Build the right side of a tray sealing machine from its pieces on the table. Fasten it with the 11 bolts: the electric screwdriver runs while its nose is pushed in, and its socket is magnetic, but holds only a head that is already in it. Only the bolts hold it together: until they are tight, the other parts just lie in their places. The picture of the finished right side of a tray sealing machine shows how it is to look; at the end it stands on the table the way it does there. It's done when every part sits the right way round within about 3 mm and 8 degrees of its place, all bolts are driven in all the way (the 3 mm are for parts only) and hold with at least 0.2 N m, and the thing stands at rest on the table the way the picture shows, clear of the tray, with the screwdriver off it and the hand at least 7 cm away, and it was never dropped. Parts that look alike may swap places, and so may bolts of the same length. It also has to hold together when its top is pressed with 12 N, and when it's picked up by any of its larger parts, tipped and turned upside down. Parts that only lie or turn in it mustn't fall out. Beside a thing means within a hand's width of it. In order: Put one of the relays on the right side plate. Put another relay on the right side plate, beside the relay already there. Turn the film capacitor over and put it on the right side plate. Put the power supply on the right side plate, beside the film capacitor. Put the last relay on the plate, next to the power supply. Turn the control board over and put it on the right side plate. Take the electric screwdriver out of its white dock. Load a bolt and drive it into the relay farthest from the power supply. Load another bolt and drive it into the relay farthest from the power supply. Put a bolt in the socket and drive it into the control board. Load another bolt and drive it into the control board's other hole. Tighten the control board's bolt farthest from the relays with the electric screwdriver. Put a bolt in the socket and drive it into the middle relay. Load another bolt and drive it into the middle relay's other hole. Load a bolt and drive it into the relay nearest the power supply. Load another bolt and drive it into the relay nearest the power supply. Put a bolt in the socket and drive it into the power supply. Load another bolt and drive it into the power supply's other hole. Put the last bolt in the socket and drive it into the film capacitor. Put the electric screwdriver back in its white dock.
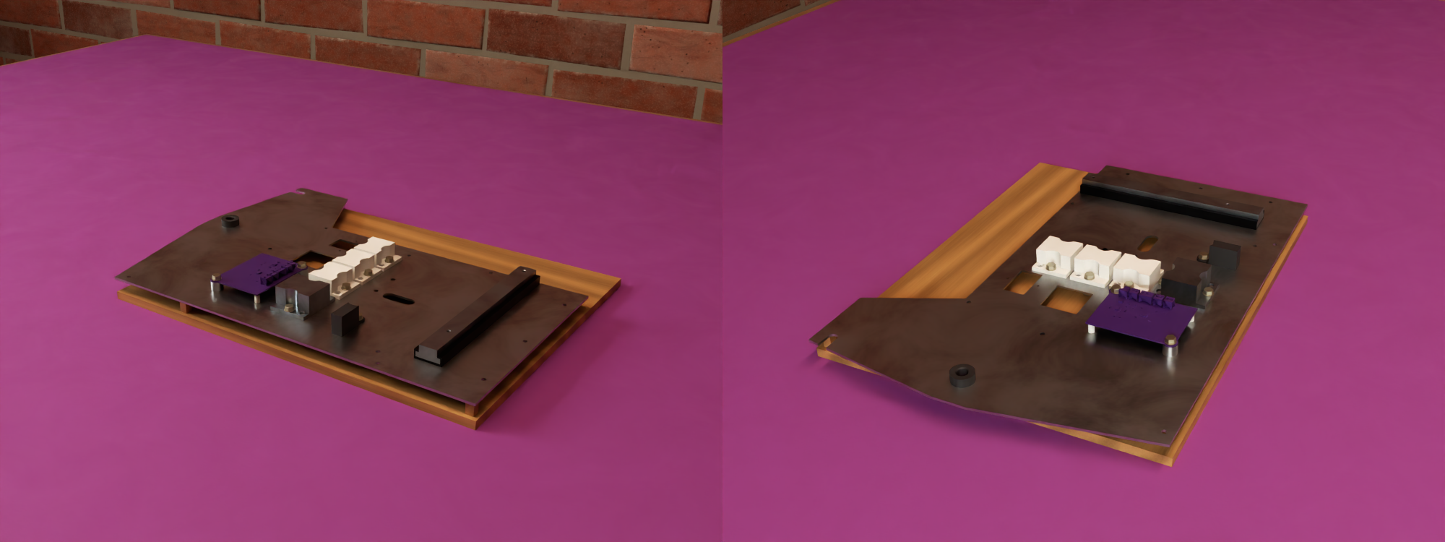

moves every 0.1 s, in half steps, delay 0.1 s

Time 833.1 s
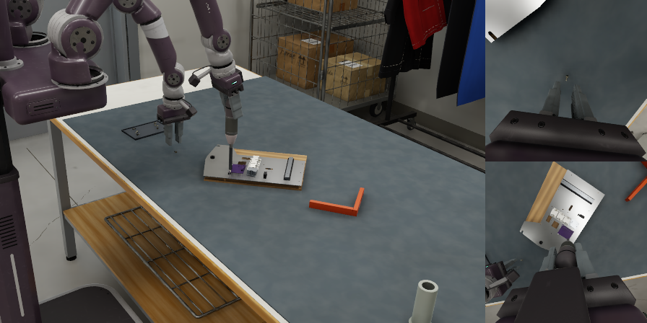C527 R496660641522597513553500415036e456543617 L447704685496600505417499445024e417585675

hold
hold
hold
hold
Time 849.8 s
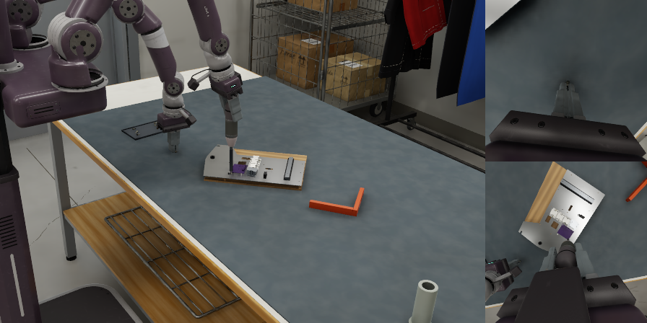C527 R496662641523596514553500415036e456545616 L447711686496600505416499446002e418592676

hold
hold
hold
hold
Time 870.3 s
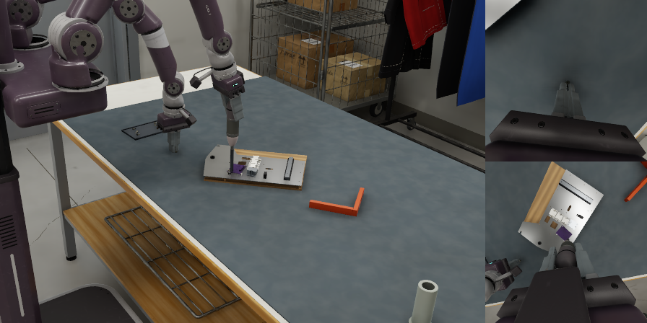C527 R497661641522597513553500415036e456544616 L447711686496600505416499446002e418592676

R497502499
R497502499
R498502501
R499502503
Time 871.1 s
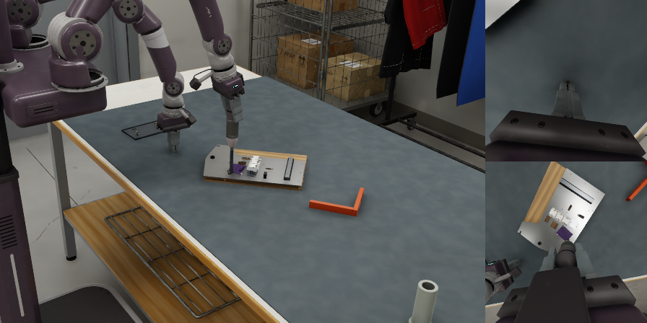C527 R497663641522597513553500415036e457545616 L447711686496600505416499446002e418592676

R496502495
R493502494
hold
R495500498
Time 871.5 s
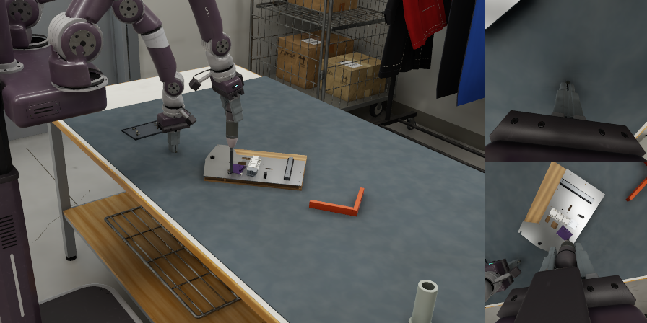C527 R497662641523596514553500415036e457545616 L447711686496600505416499446002e418592676

R496502500
R496502500
R496502500500500500500
R498502501
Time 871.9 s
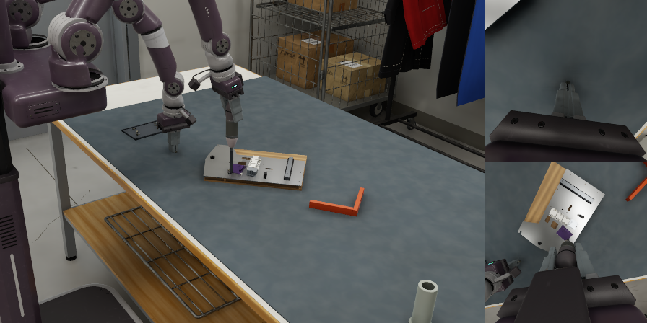C527 R497662641523596514553500415036e456545616 L447711686496600505416499446002e418592676

hold
hold
hold
hold
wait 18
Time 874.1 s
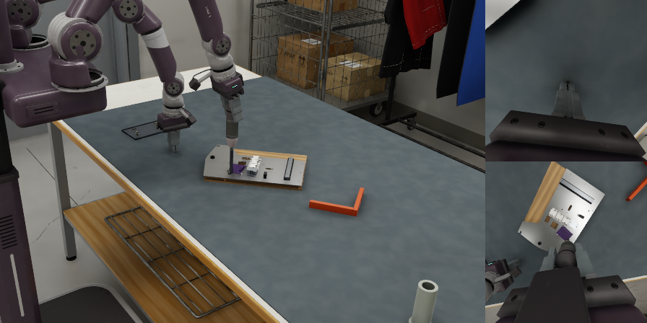C527 R497662641522597514553500415036e457545616 L447711686496600505416499446002e418592676

hold
hold
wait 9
R497498499
R497494499
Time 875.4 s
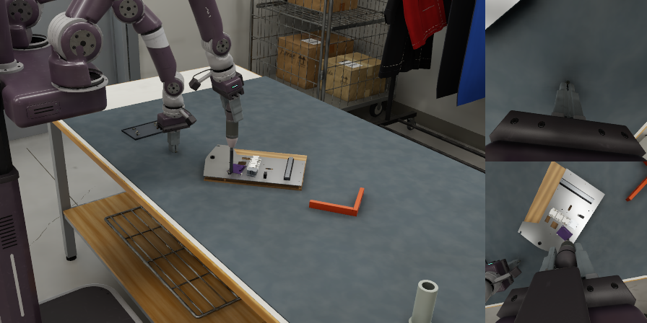C527 R497662641522597514553500415036e457545616 L447711686496600505416499446002e418592676

R497490499
R497486499
R496486500
R494490501
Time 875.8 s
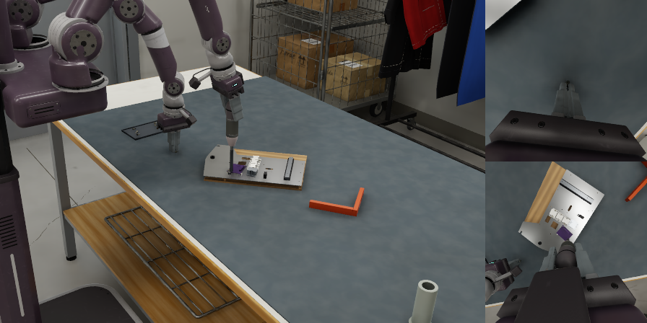C527 R497661641522597514553500415036e456544616 L447712686496600505416499446002e418592676

R494494501
R495496503
R495496503
hold
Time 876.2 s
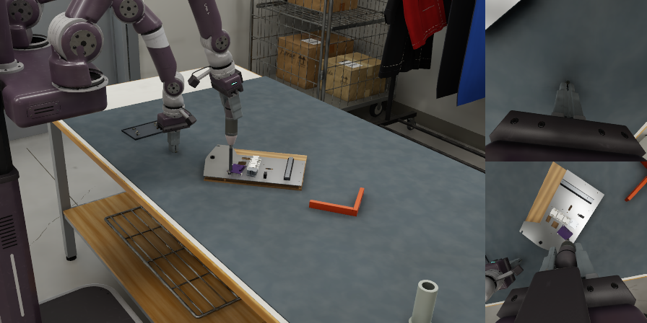C527 R496660641522596514553500415036e455543616 L447711686496600505416499446002e418592676

R496496500
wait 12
R497496499
R497498499
R497500499
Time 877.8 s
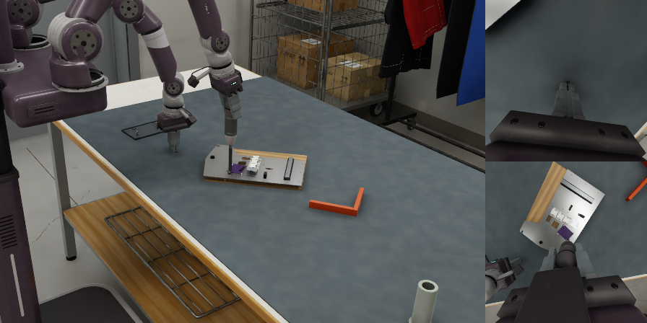C527 R496661641522596514553500415036e455543616 L447711686496600505416499446002e418592676

R498500501
R497500499
R496502500
R496502500
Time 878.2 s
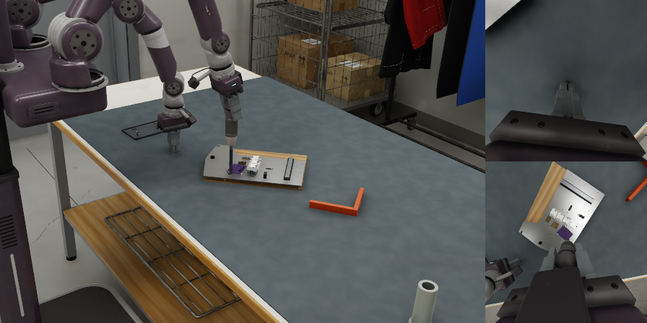C527 R496662641523596514553500415036e456544616 L447711686496600505416499446002e418592676

R499500503
R499500503
R499502503
R501504502
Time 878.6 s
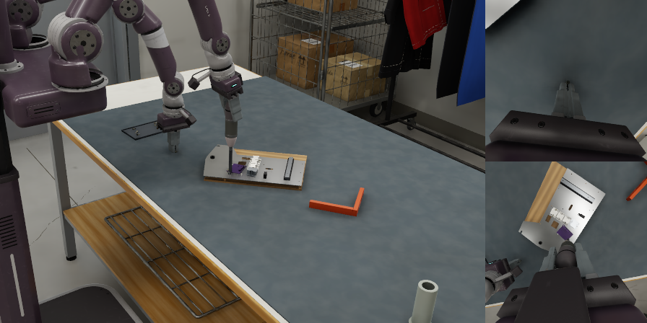C527 R496662641522597513553500415036e456545617 L447711686496600505416499446002e418592676

R500502500
R497500497
R493500494
R493502494
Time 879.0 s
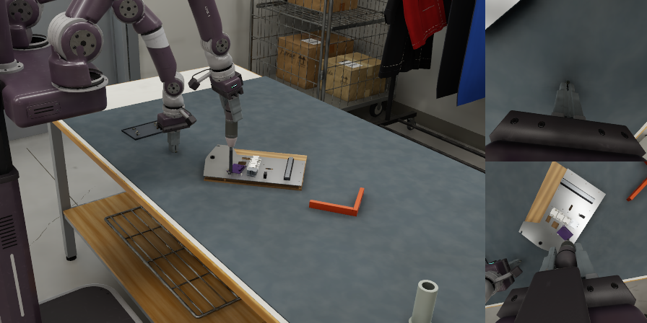C527 R496662641523596514553500415036e456545617 L447712686496600505416499446002e418592676

R492502497
hold
R494502501
hold
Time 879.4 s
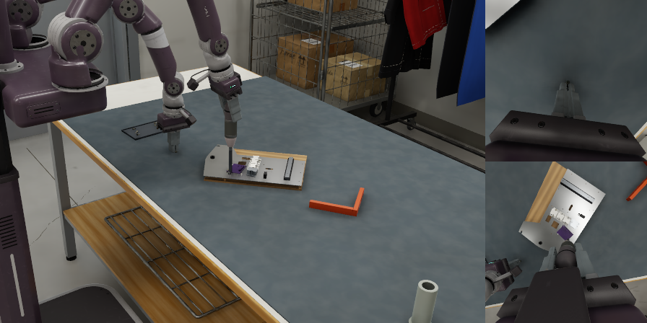C527 R496662641523596514553500415036e456545616 L447711686496600505416499446002e418592676

R496502502
R498502501
hold
hold
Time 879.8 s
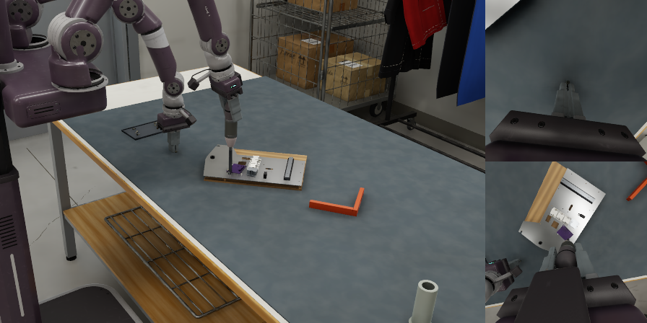C527 R496662641523596514553500415036e456545617 L447711686496600505416499446002e418592676

hold
hold
hold
hold
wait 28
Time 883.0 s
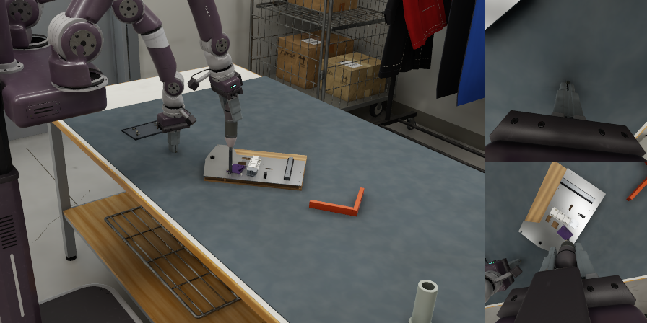C527 R496662641523596514553500415036e456545617 L447711686496600505416499446002e418592676

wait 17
R497500499
R497492499
R497482499
R497474499
